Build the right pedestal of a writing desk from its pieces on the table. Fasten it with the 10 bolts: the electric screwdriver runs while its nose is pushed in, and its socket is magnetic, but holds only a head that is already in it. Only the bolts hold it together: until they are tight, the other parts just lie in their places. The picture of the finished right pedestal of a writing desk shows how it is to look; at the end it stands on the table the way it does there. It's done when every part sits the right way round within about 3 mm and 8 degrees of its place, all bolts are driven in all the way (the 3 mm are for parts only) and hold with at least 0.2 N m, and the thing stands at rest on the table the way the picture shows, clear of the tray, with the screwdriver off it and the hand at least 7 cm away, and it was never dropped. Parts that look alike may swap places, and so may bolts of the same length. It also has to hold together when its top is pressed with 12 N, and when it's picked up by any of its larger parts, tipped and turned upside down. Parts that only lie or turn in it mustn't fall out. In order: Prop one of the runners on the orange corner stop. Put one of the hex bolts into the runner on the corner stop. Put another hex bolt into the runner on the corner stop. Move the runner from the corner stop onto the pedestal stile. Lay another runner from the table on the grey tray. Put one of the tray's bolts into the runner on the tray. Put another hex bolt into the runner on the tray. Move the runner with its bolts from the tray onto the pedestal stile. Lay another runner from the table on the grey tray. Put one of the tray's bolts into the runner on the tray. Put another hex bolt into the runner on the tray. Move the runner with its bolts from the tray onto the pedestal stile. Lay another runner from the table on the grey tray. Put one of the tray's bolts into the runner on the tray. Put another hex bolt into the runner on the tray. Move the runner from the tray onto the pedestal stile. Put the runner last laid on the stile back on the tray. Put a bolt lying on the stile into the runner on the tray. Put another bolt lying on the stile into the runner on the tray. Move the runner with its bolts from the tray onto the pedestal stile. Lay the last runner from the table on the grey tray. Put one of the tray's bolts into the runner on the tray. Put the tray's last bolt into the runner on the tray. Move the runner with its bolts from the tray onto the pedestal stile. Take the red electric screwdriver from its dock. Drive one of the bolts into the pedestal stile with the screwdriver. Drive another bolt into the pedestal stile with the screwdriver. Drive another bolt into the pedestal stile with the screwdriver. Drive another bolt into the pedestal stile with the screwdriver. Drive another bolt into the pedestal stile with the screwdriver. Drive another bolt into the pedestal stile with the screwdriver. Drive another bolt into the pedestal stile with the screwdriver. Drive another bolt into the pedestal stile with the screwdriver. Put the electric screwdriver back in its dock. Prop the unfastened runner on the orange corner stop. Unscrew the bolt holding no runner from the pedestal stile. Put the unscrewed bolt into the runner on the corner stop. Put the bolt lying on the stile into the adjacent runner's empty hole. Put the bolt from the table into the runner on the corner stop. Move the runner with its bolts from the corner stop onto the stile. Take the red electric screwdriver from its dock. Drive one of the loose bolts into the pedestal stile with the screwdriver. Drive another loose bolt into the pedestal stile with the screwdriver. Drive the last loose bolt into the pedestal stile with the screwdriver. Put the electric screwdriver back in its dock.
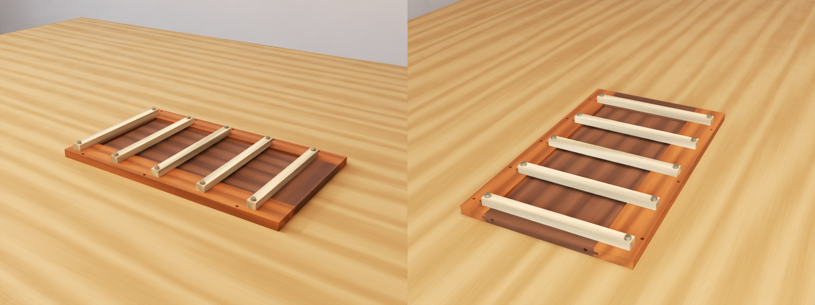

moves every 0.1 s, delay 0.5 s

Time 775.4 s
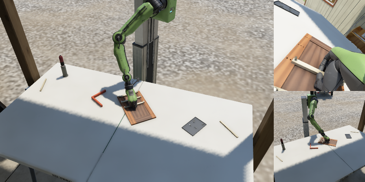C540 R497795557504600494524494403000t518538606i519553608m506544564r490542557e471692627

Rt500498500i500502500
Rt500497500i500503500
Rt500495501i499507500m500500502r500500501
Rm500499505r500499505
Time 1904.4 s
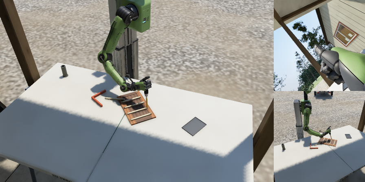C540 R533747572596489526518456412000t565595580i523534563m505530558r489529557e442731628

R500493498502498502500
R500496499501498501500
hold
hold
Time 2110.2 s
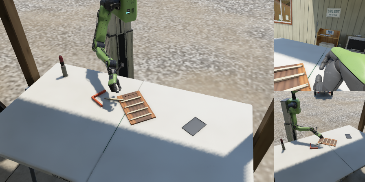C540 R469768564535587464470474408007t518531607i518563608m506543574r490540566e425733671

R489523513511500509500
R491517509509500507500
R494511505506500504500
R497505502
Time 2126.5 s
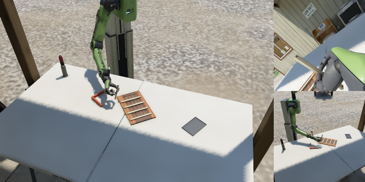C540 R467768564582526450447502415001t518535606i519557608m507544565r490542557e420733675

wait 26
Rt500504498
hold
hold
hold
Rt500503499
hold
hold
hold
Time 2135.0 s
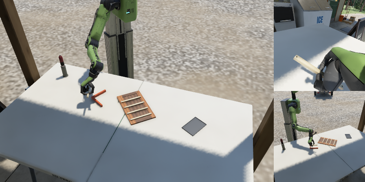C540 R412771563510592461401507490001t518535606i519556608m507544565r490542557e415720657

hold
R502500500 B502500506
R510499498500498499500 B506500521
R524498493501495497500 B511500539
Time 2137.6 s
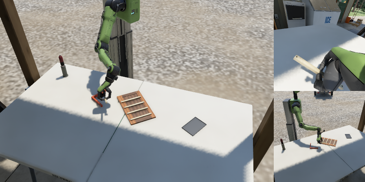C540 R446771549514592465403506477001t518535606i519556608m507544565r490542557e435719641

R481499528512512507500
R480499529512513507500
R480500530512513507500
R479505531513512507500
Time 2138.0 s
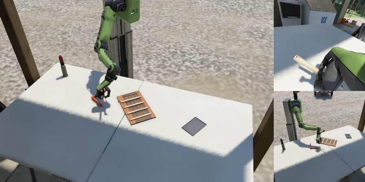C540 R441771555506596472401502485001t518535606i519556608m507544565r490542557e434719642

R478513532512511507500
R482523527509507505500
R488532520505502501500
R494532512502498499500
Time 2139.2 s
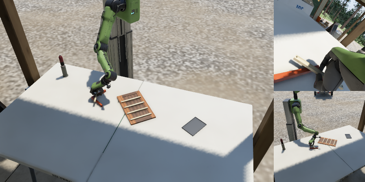C540 R424788582487599502401487510001t518535606i519556608m507544565r490542557e433723647

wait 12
R500501500
R500503500500499500500
R500506501500499499500
R500508501500499499500
R501507501
R501504500
R500501500
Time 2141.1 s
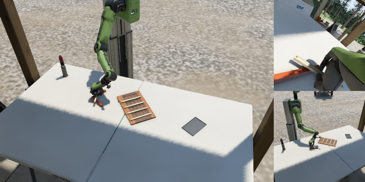C540 R424788582488599502401487509001t518535606i519556608m507544565r490542557e433723647

hold
hold
hold
hold
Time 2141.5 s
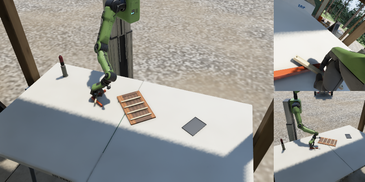C540 R424791582489599502401489508001t518535606i519556608m507544565r490542557e434724648

hold
R500501500
R500501500500500500500
R501501500
R501501499
hold
R500501500500500500500
R500502501
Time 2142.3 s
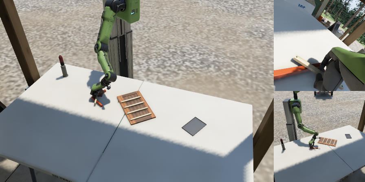C540 R424792582489599502401489508001t518535606i519556608m507544565r490542557e434724647

hold
R500501500
hold
R500500500
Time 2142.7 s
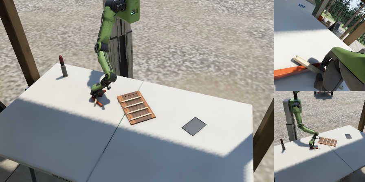C540 R424792582489599502401489508001t518535606i519556608m507544565r490542557e434724647

hold
hold
hold
hold
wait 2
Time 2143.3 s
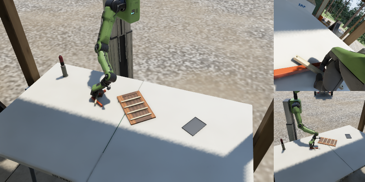C540 R424792582490599501401490508000t518535606i519556608m507544565r490542557e434724647

hold
Rt500502499i500498499
Rt500501500i500499500
Rt500498500i500502500
Rt500497500i500503500
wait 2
Rt500499500i499504500m500499504r500499504
Rm500500506r500499505
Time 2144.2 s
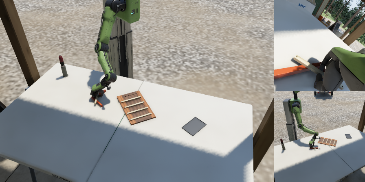C540 R424792582490599501401489508002t518534606i519557608m507544565r490542557e434724647

Rm500500506r500499506
Rm500500505r500499505
Rt500499500i500501500m500500502
R500499500m500500502
R500498500m500500502r500500501
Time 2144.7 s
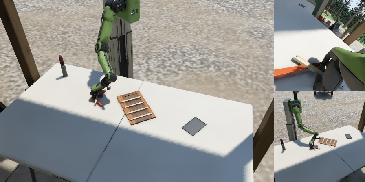C540 R424793582490599502401489508006t518531606i518561608m507544567r490542559e434724647

R500497500
R500494500500500501500i500499500
R500490500
R500487501500500502500
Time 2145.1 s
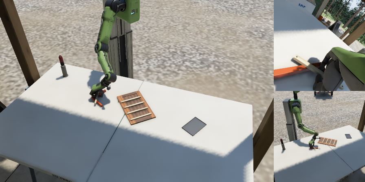C540 R424793582490599502401489508008t518531606i518563608m507544572r490540565e434724647

R500483501500500502500
R500484500500500502500
R500492500
hold
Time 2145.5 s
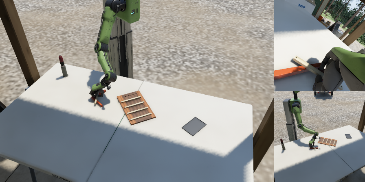C540 R424790582489599501401488508008t518530606i518563608m507544574r490540566e433723647

hold
hold
hold
hold
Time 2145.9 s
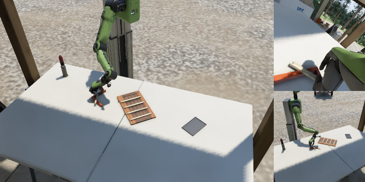C540 R424784582486599501401486508008t518530606i518563608m507544574r490540566e431723647

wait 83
R502499499t500501500i500499499
R506496496499499499500t500503499i501496498m500500499r500500499
R511493493497498498500t500506498i501494497m500500497r500500497
R517490490496498497500t501510496i502491496
R519490489496498496500t501510496i502491496m500500497r500500497
R516492490496498497500t499496502i499504503m499500500r500500499
R510495493497498498500t499493503m500500503r500500504
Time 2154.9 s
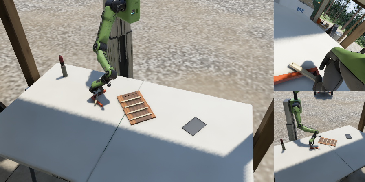C540 R424784581486599501401486508007t518531606i518563607m507544574r490540566e431723647

R505497496t499493503r500500504
Rm500500502
R501500500500500500500
hold
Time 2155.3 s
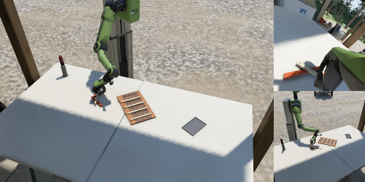C540 R431780577491599495401491505000t519541602i520553603m507544571r490540562e433722646

hold
B499500503
R505499499500499499500 B496500512
R513498498500497498500 B492500527
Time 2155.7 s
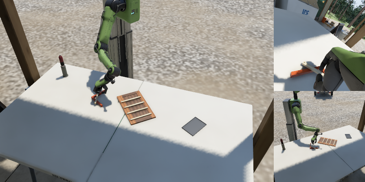C540 R433779575492599493400493504004t517533606i518561608m506544574r490540566e433722646

R522497499500495496500 B488500541
R526496500500494495500 B484499553
R525496500501495495500 B481499562
R522497501501495496500 B479499567
R517498502501496497500 B478499570
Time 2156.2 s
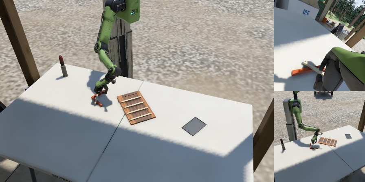C540 R438779575494600493400494501004t517533606i518561608m506544574r490540566e437723645

R511499502501498498500 B478499571
R505500501500499499500 B479499568
R499501499500500500500 B482499562
R493501497499502501500 B485499552
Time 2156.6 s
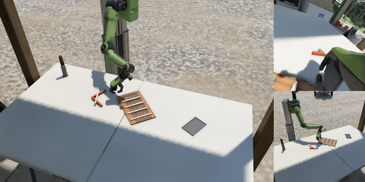C540 R472778577502600494403501476004t517533606i518561608m506544574r490540566e453724646

R487502494499504502500 B488499540
R480503492498505503500 B492500526
R475503490497505504500 B497500511
R475503489497506504500
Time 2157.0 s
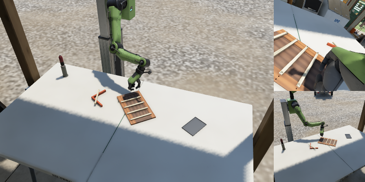C540 R503777587506600496412503453004t517533606i518561608m506544574r490540566e467724649

R480503491498505504500
R487502495499503502500
R494500498499501501500
R497499500
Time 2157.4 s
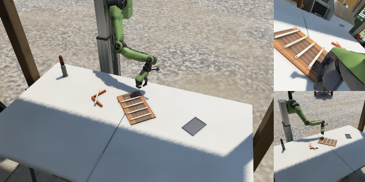C540 R509778591502600493414498449004t517533606i518561608m506544574r490540566e469723650

hold
R500500500
R500500500500501500500
hold
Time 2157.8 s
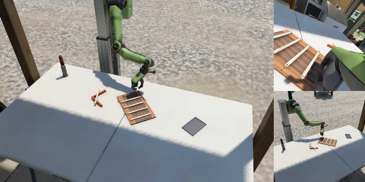C540 R502779587497600491411493455004t517533606i518561608m506544574r490540566e467722648

R500500500500500500500
hold
R500501502
R500504506501499500500
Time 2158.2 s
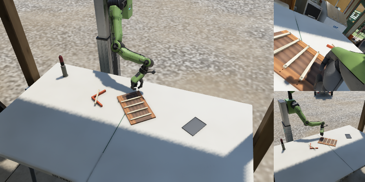C540 R501779587497599490411493455004t517533606i518561608m506544574r490540566e466722648

R499509510502499501500
R498513514504499501500
R498515516504499501500
R499512515503498501500
R500508511
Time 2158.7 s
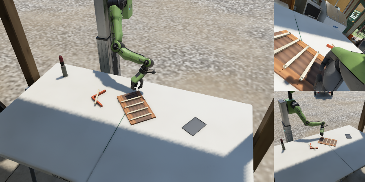C540 R501780587497599490411493455004t517533606i518561608m506544574r490540566e466723649

R500504505501500500500
hold
R501499500
hold
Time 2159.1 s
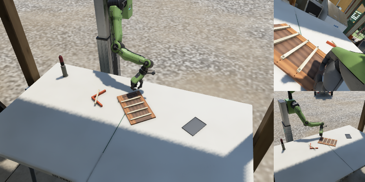C540 R500785594495600495412494453004t517533606i518561608m506544574r490540566e465726652

hold
hold
R500500500
hold
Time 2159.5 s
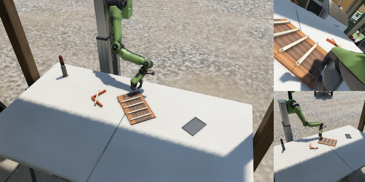C540 R500787596495600496412494452004t517533606i518561608m506544574r490540566e465726653

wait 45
R500502500501495500500
R500505500501489499500
R500507500501486499500
R500508501501484499500
R501507502501484499500
R501506502501486500500
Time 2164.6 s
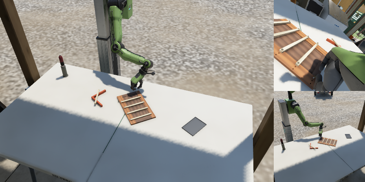C540 R500787596495600496412494452004t517533606i518561608m506544574r490540566e465726653

R501504501501490500500
R501502501
hold
hold
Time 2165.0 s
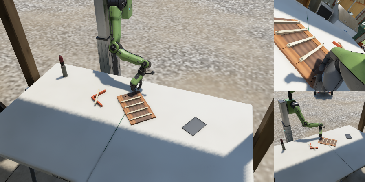C540 R501790596497600497425496433004t517533606i518561608m506544574r490540566e458727654

hold
hold
hold
hold
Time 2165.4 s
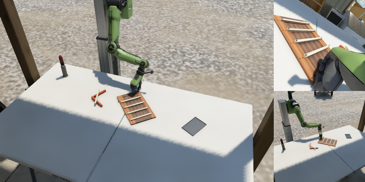C540 R501791596497600498434497425004t517533606i518561608m506544574r490540566e456727655

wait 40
R500501499
R500503498500500499500
R500504498
R500505499
hold
hold
hold
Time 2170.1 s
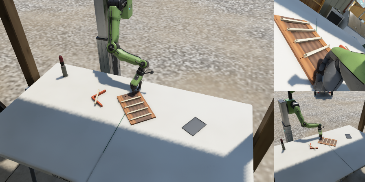C540 R501792596498600498434497425004t517533606i518561608m506544574r490540566e457727655

hold
hold
hold
hold
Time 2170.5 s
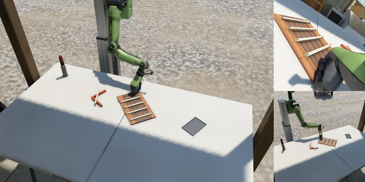C540 R501793595498600498434498425004t517533606i518561608m506544574r490540566e457728655

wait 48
Rt500504500i500495500
hold
Rt500504500i501495500
Ri501495500
Ri500499500
Rt500498499i500498498
Rt501501498i501496497m500500498r500500498
Rt501502498m500500497r500500497
Ri501495498m500500497
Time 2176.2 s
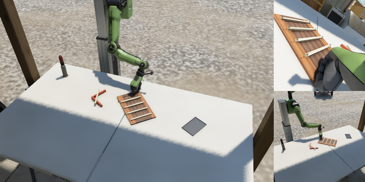C540 R501793595498600498434498425000t517537606i519556608m506543574r490540566e457728655

Rt500503499m500500497r500500497
Rm500500497r500500497
Rm500500497
Rm500500497r500500497
